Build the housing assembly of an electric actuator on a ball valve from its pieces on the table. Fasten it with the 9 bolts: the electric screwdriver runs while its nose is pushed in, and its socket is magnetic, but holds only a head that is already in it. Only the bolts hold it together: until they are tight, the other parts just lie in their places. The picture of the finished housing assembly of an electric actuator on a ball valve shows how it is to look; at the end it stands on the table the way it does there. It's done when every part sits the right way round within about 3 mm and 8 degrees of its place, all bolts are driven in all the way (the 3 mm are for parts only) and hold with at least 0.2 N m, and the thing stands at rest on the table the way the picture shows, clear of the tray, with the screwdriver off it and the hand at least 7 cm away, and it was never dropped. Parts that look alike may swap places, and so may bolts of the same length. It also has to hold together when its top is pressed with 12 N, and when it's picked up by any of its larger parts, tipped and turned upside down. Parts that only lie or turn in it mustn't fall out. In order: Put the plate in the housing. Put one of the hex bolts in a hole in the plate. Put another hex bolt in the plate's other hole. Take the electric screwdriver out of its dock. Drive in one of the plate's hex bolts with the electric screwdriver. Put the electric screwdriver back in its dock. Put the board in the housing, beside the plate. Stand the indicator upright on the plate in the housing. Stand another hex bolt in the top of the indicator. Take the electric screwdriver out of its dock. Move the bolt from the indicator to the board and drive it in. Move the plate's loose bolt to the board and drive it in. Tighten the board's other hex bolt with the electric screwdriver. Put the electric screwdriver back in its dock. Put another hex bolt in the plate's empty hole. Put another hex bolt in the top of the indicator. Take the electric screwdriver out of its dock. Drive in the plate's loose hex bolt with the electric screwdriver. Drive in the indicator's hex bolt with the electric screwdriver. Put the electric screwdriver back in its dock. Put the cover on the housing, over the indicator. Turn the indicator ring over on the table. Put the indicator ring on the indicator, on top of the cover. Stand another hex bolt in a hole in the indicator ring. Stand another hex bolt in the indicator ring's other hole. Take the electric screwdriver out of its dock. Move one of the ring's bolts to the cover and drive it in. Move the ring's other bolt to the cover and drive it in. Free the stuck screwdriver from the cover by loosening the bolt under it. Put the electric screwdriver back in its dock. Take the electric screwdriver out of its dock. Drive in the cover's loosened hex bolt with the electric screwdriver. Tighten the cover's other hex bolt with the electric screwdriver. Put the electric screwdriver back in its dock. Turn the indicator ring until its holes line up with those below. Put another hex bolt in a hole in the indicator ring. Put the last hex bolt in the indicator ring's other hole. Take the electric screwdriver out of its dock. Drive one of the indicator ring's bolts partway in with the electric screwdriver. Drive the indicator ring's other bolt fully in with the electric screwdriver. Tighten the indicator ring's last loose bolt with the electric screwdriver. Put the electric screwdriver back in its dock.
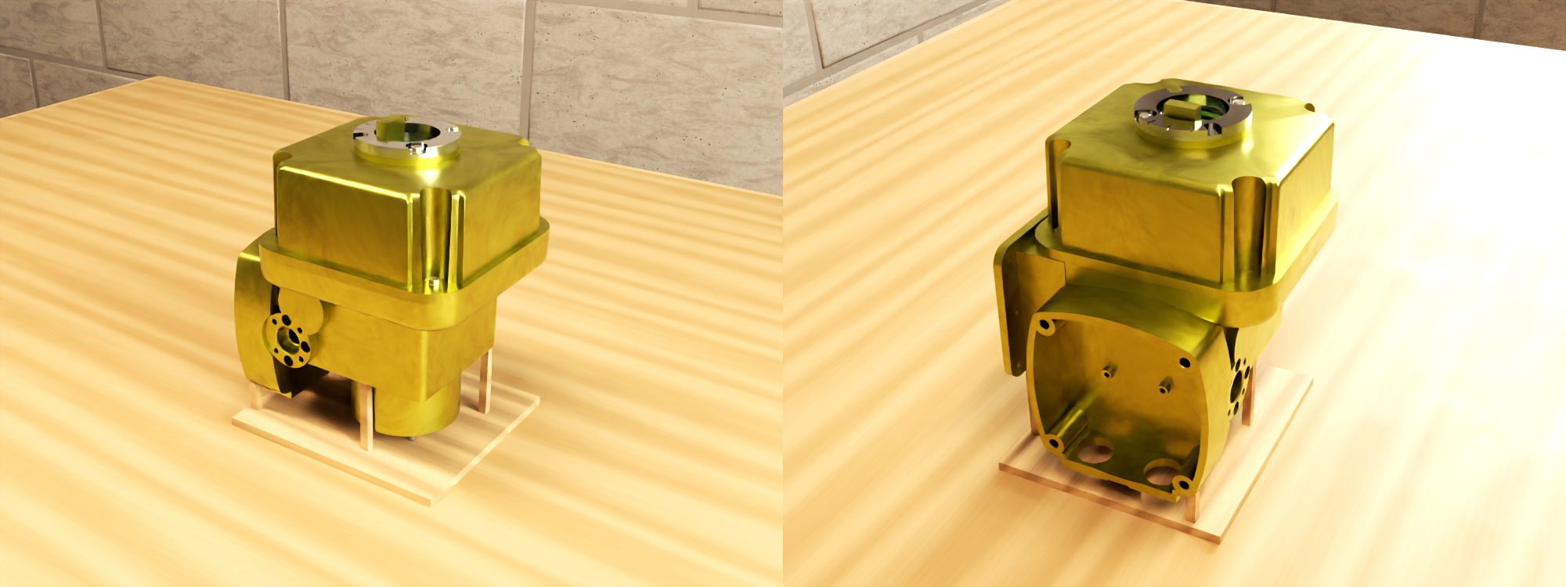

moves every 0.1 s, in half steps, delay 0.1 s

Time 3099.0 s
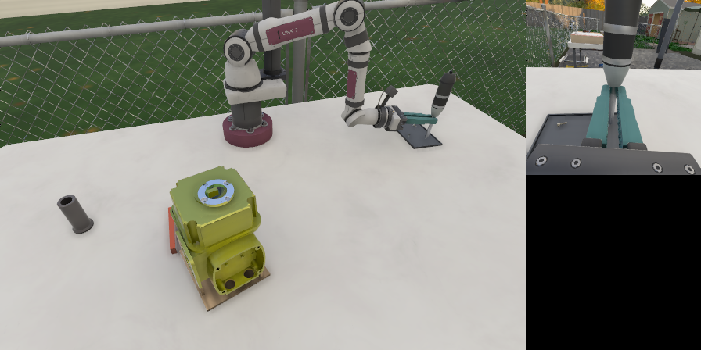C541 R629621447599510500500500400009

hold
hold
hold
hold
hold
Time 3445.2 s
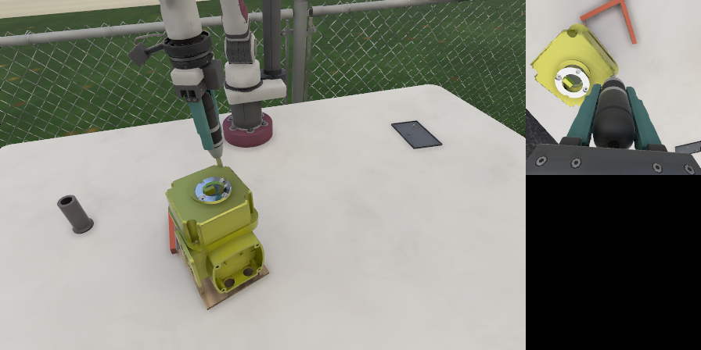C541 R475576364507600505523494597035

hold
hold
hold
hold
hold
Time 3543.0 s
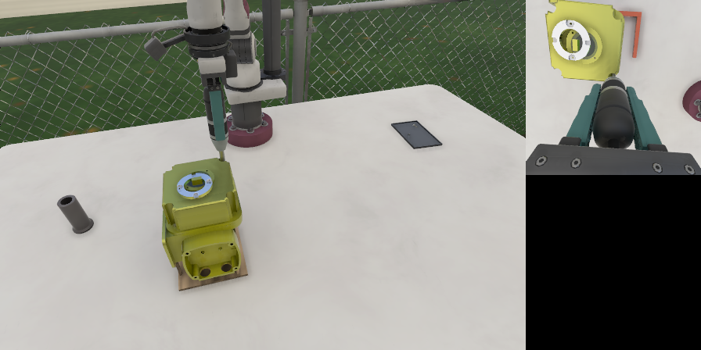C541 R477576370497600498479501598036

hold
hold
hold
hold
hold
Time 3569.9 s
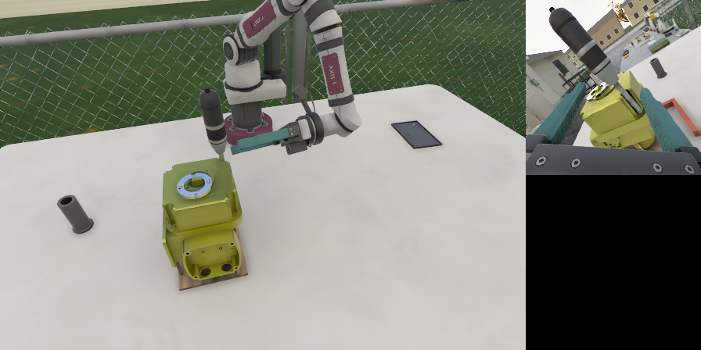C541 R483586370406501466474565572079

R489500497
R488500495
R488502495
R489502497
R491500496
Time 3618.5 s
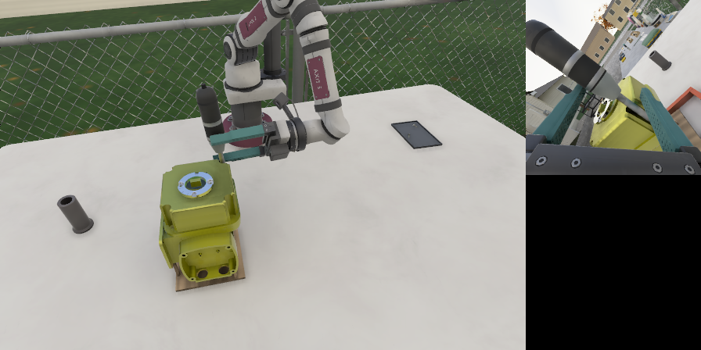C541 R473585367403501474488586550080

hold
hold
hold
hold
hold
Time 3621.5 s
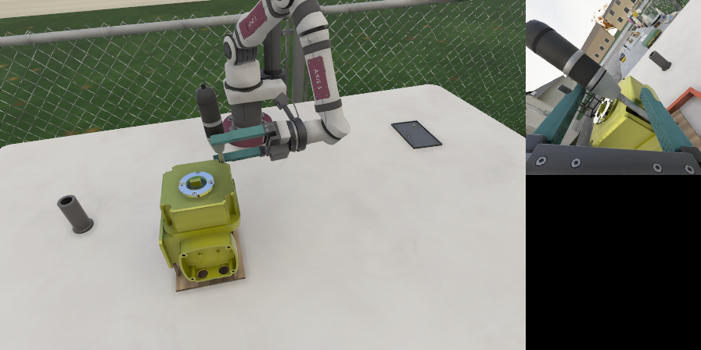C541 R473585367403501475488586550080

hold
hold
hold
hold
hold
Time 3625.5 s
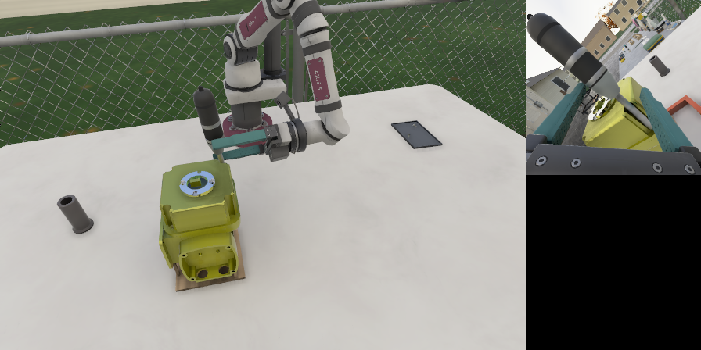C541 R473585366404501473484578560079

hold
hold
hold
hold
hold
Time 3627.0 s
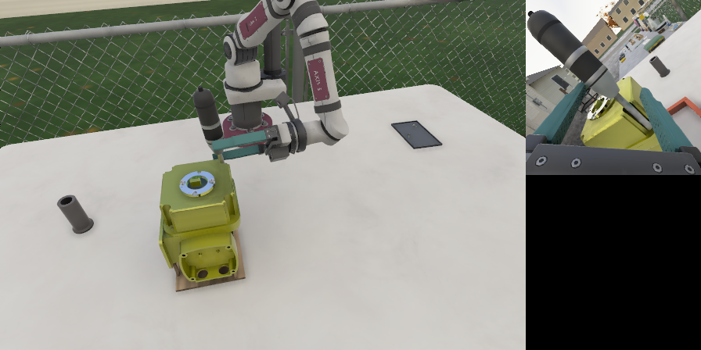C541 R473585366404500472482576563079

R500500500507500501500
R500502500508498502500
R500502500506498503500
R500502500505500502500
R500502500507500501500
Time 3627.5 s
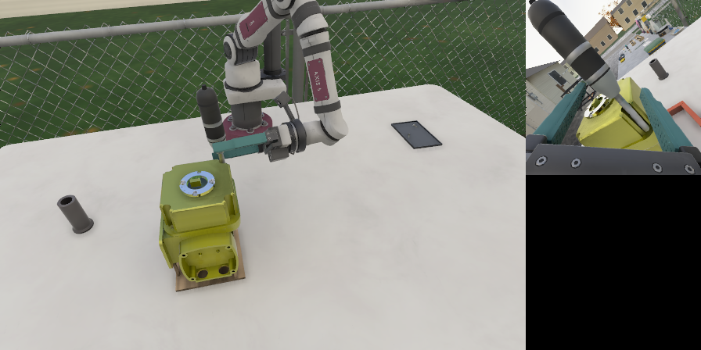C541 R473586366404500472480571567079

R500502500508498502500
R501502502506498503500
hold
hold
R500500500502500499500
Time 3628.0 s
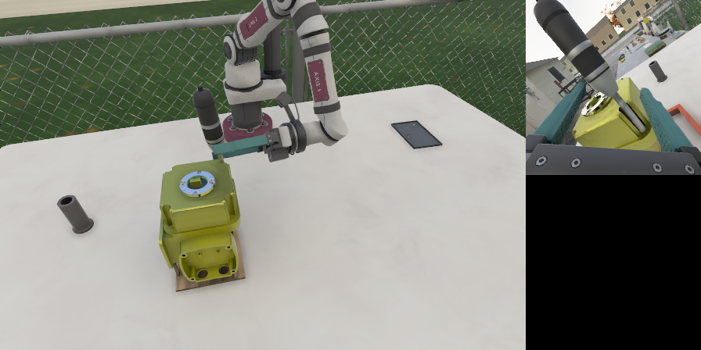C541 R473586367404500471479568570079

hold
hold
hold
hold
hold
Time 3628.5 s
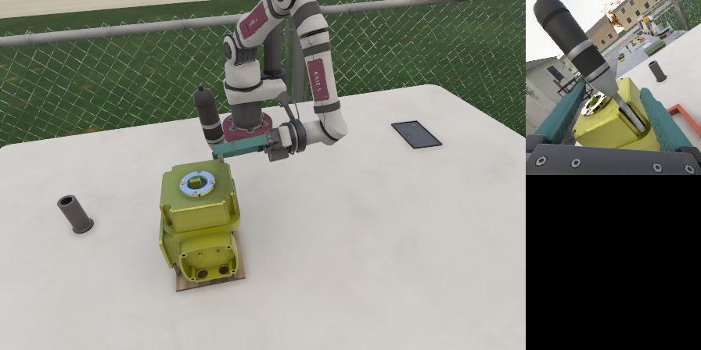C541 R473586367404501471479567571079

hold
hold
hold
hold
hold
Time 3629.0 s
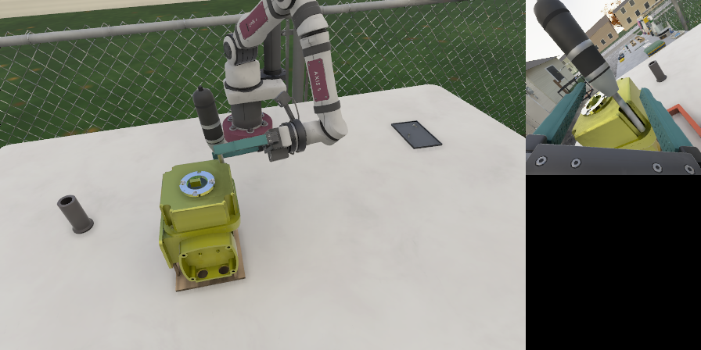C541 R473586367404501471479567571079

hold
hold
hold
hold
hold
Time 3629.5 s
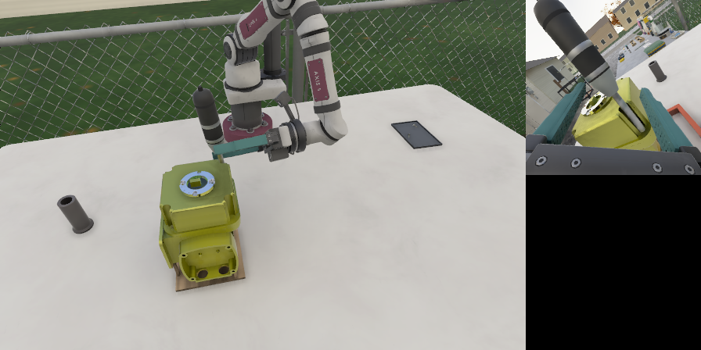C541 R473586367404501471479567571079

hold
hold
hold
hold
hold
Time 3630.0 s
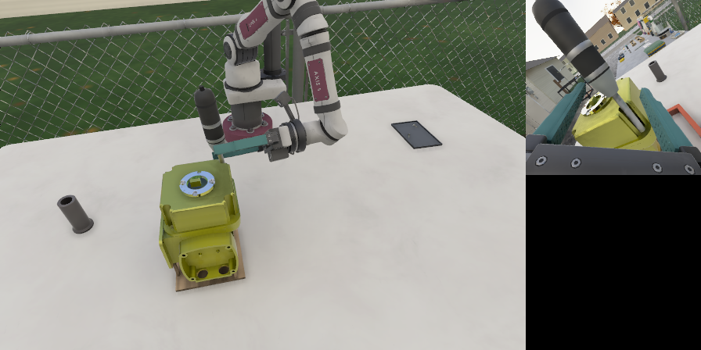C541 R473586367404501471479567571079

hold
hold
hold
hold
hold
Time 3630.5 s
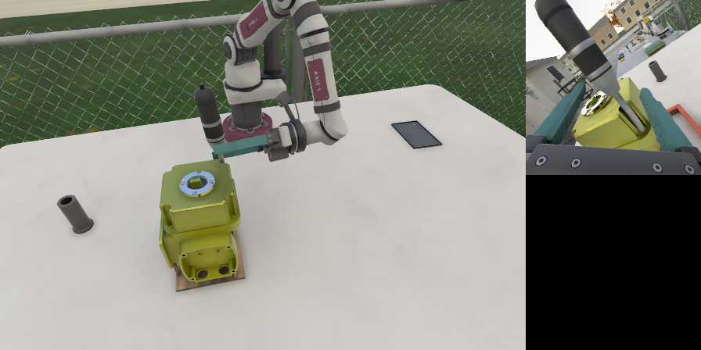C541 R473586367404501471479567571079

hold
hold
hold
hold
hold
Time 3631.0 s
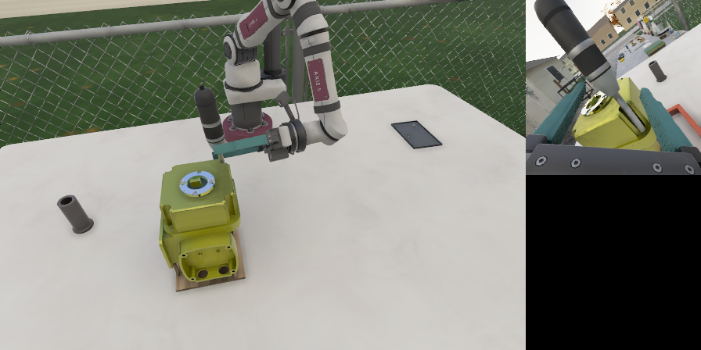C541 R473586367404501471479567571079

hold
hold
hold
hold
hold
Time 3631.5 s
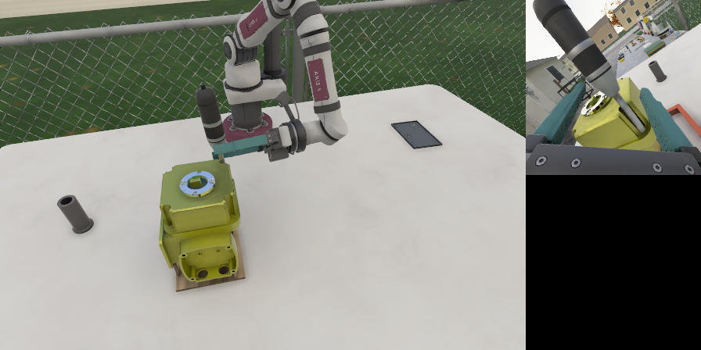C541 R473586367404501471479567571079

hold
hold
hold
hold
hold
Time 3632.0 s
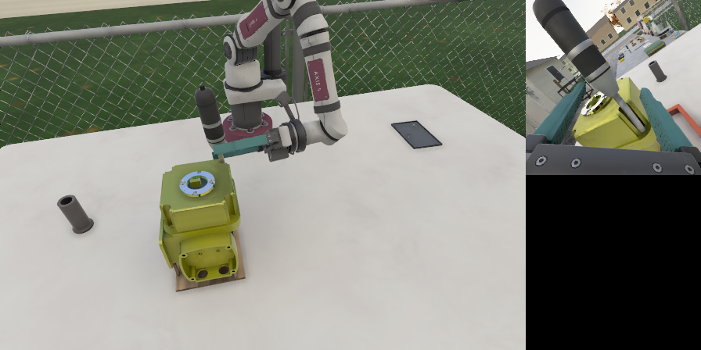C541 R473586367404501471479567571079

hold
hold
hold
hold
hold
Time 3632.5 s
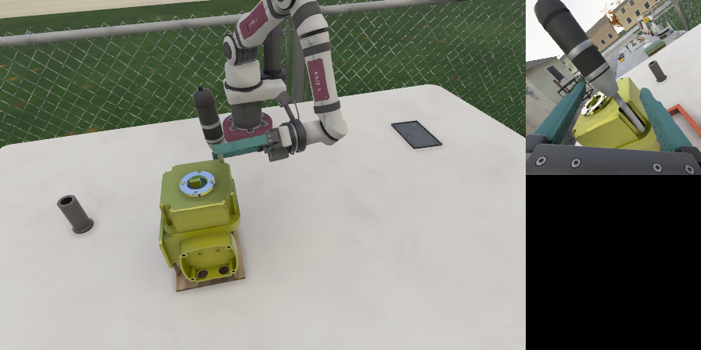C541 R473586367404501471479567571079

hold
hold
hold
hold
hold
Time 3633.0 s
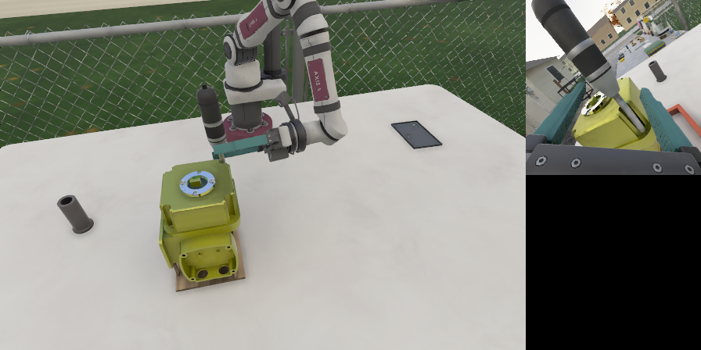C541 R473586367404501471479567571079

hold
hold
hold
hold
R503500501
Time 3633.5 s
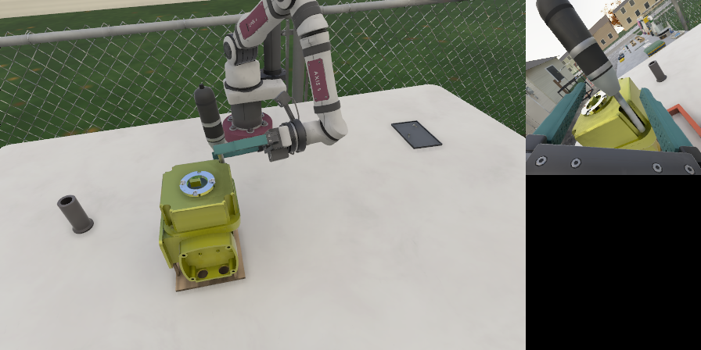C541 R473586367404501471479567571079

R507500501
R513500502
R519500506
R525500509
R530498509
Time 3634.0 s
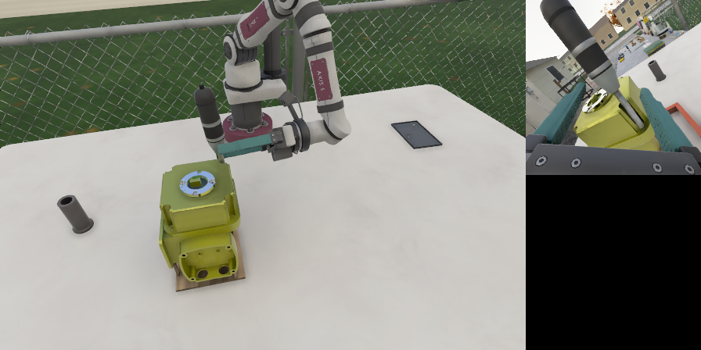C541 R476586368404501471479567571079

R532498508
R531500511
R531500511
R527500508503500501460
R522500506510502501460
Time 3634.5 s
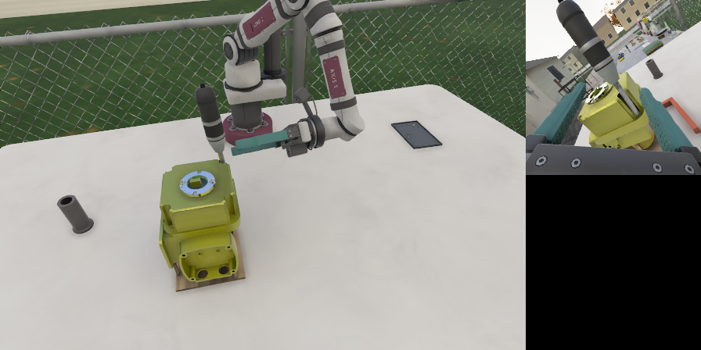C541 R484586370404501471479567571079

R516500505516502500460
R508502502526500502460
R499502498535500502472
R494502497539500501500
R494502497542502502500
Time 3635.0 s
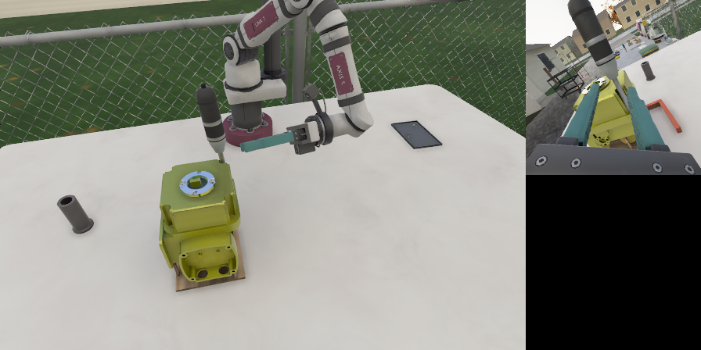C541 R487586371404506473479550584028

R493502499543502504500
R492502498542500502500
R490502499539500501500
R490502499538500502500
R489502497530500502503
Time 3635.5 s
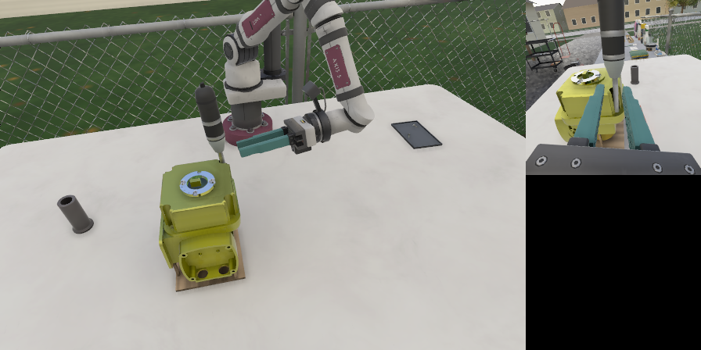C541 R485587370404514477479514597026

R486502496521500500500
R482502496512500501500
R479504495504500500495
R477504494
R477504494
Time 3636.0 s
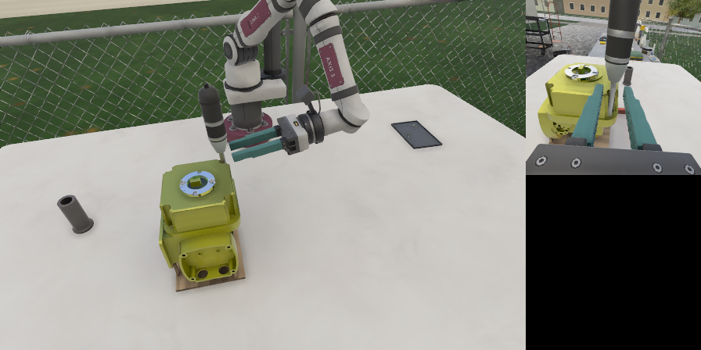C541 R480588369404516479479501598028

R479504495
R482502496
R486502496
R492502498
R496500500
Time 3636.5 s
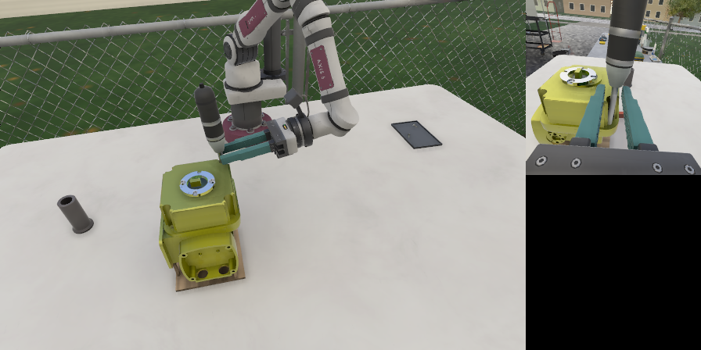C541 R475589368404516479479501598024

hold
hold
hold
hold
hold
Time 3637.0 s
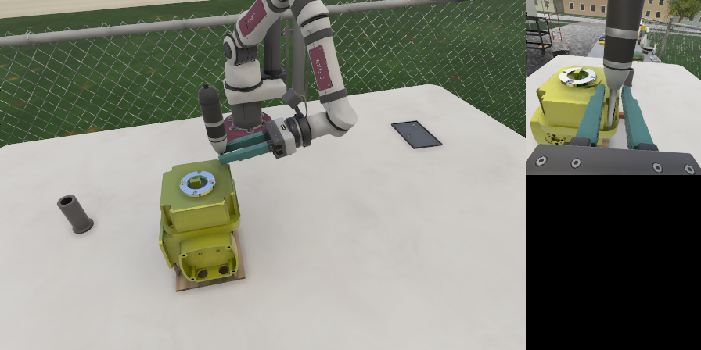C541 R475589368404516479479501598024

hold
hold
hold
hold
hold
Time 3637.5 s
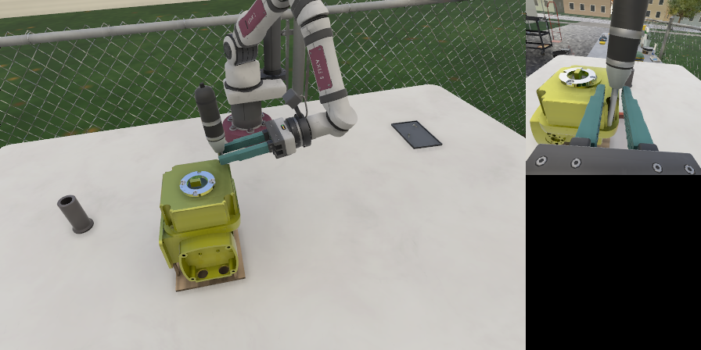C541 R475589368404516479479501598024

hold
hold
hold
hold
hold
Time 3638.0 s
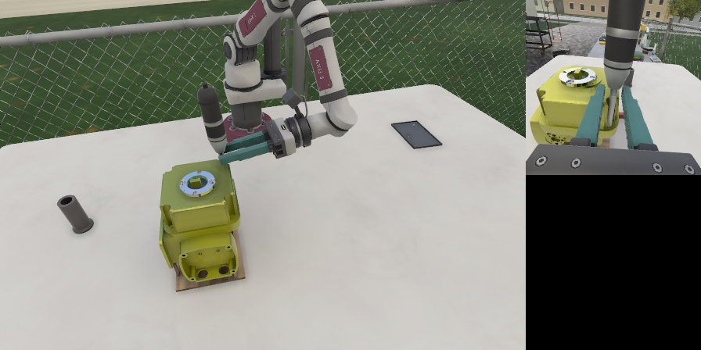C541 R475589368404516479479501598024

hold
hold
hold
hold
hold
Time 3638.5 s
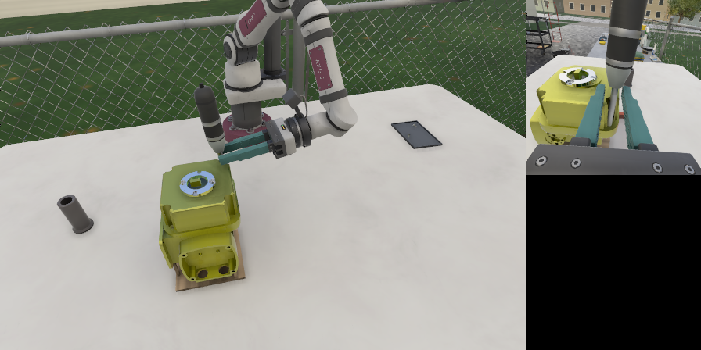C541 R475589368404516479479501598024

hold
hold
hold
hold
hold
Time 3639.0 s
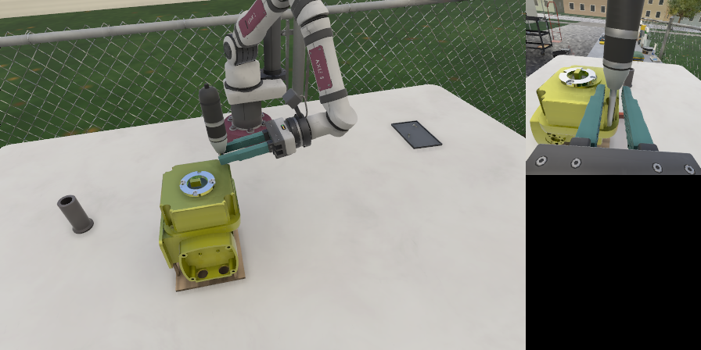C541 R475589368404516479479501598024

hold
hold
hold
hold
hold
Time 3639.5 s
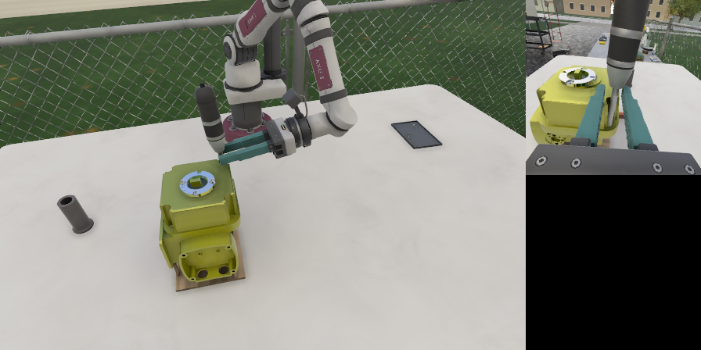C541 R475589368404516479479501598024

hold
hold
hold
hold
hold
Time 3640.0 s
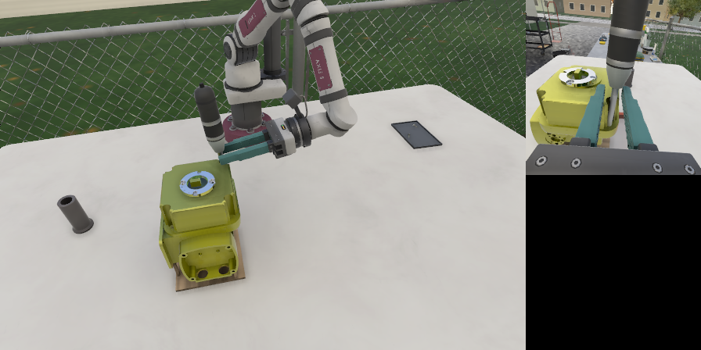C541 R475589368404516479479501598024

hold
hold
hold
hold
hold
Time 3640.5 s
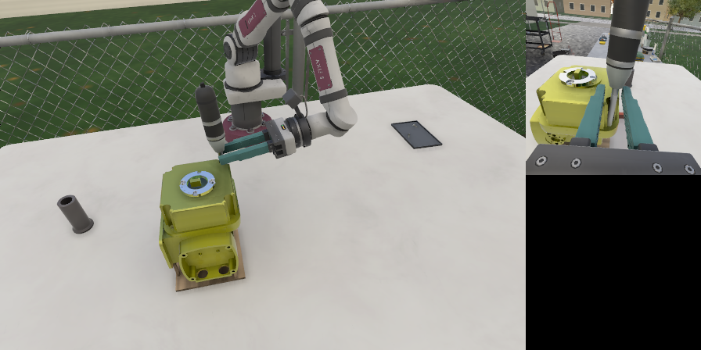C541 R475589368404516479479501598024

hold
hold
hold
hold
hold
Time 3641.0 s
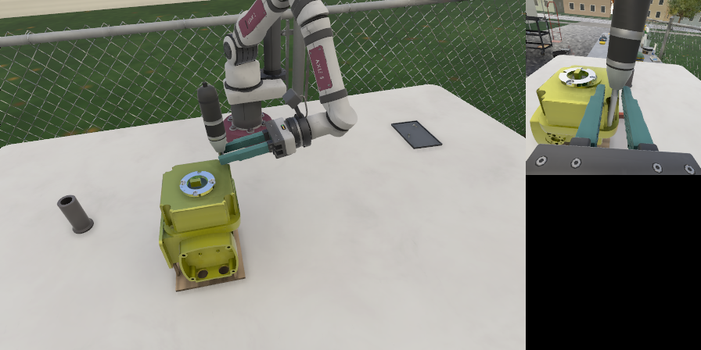C541 R475589368404516479479501598024

hold
hold
hold
R498500501497504504503
R496500502493518508500
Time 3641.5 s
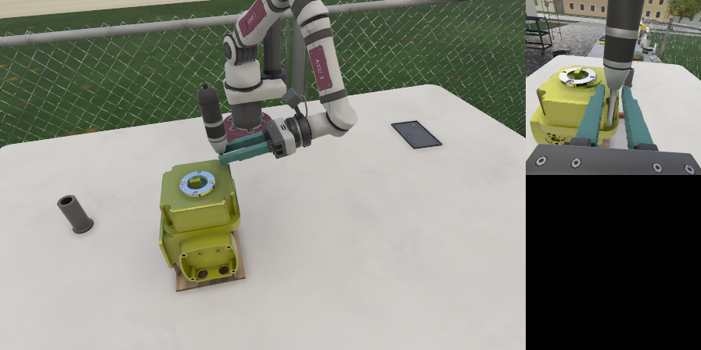C541 R475588368404516479479501598024

R493498504491530512495
R492500507494536510500
R492502507497536504500
R494502506500534500500
R494502506501534502500
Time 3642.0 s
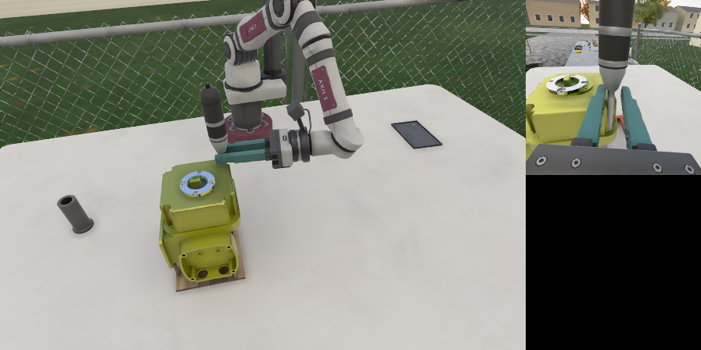C541 R474589369401510506507505600022

R494502506503536501500
R494504506502530499478
R496504502500518500500
R498502501
hold
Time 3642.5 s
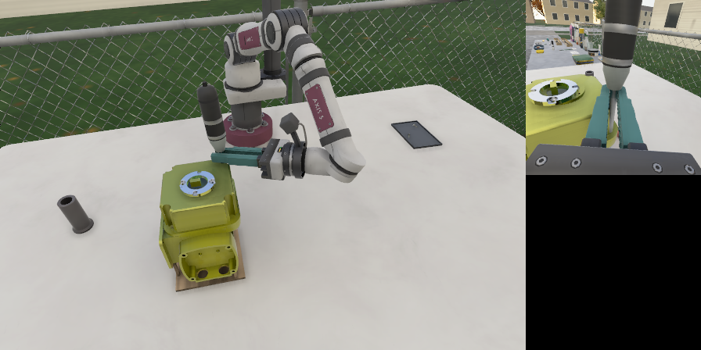C541 R473589370405510531531504595010

hold
hold
R500502500500494500500
R499502498500480500500
R498502496500468500500
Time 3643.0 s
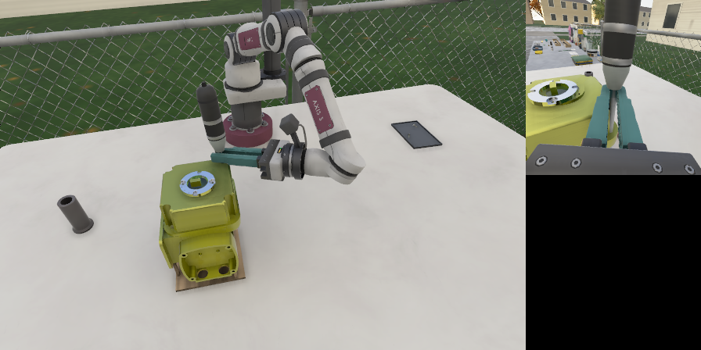C541 R473589370404510527528504596010

R497500495500462500500
R500500496500462500500
R500500496500464500500
R499500494500464500500
R501500493501462502500
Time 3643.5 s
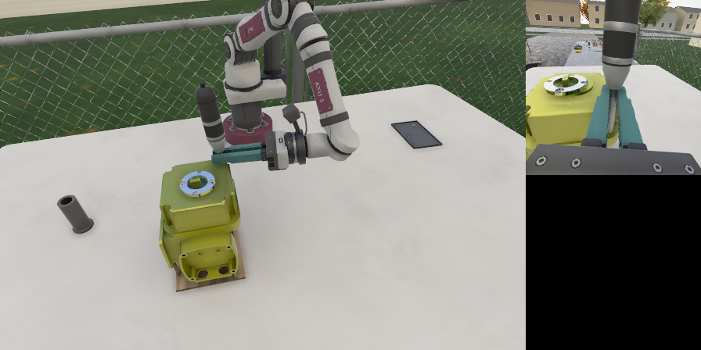C541 R472590368401509494494504600009

R502498495501462502500
R500498496500464500500
R502498495500464500500
R502498495502464499500
R502498495501464502500
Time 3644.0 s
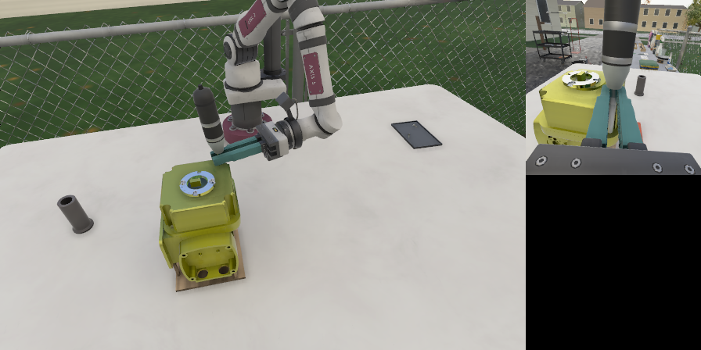C541 R472590367409509459459505591009

R500496496501464502500
R500496496500466500500
R501496497500466500500
R501498497501470502500
R499498498501484502500
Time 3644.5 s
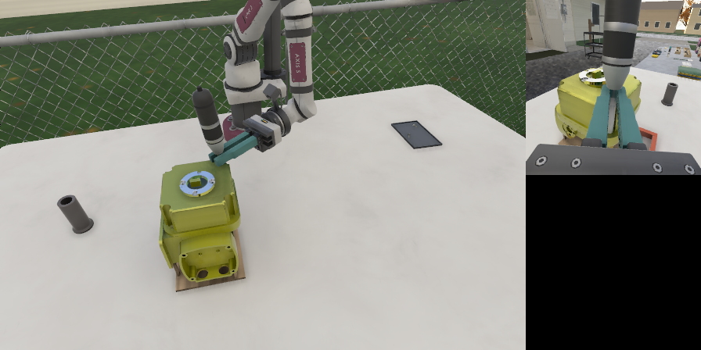C541 R473589365429509431431505572009

hold
hold
R497498499498500501500
hold
hold
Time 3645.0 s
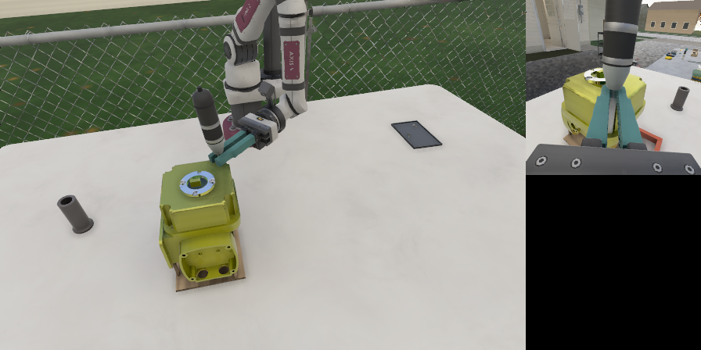C541 R473589365432509427427504568009

hold
hold
hold
hold
R498498501
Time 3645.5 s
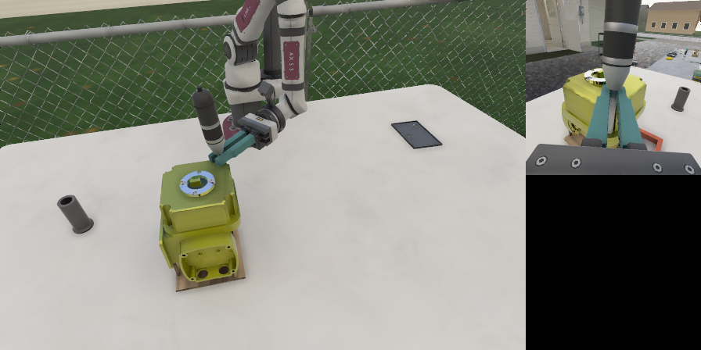C541 R473589365432509427427505569009

hold
hold
R497498499
hold
hold
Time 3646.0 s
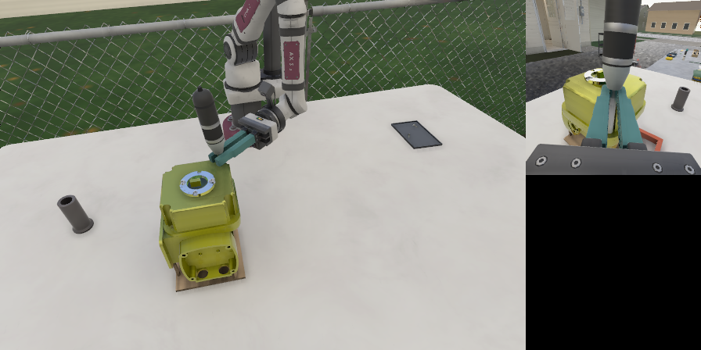C541 R473589365432509427427504569009

hold
hold
hold
hold
hold
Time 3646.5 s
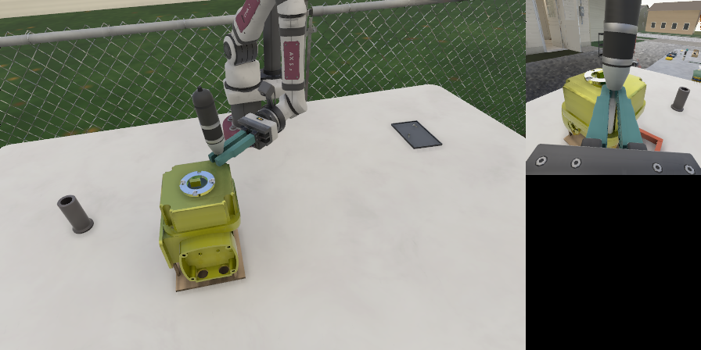C541 R473589365432509427427504569009

hold
hold
hold
hold
hold
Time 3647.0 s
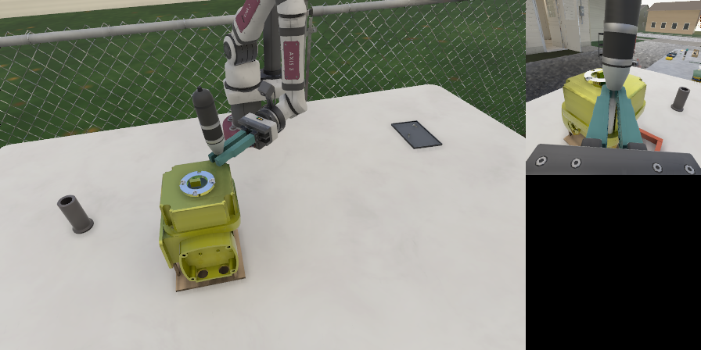C541 R473589365432509427427505569009

hold
hold
hold
hold
hold
